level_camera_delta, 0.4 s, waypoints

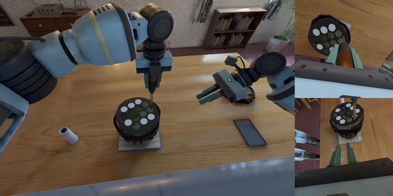R 203 356 306, -77 64 -10, -12 0 99, 16. L 18 320 348, 0 100 2, 99 0 12, 30. Base. Camera 628, 0 75 66, 100 0 0

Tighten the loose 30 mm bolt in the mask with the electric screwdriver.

R499499501500501499500 L500506500500500500471 B501500500
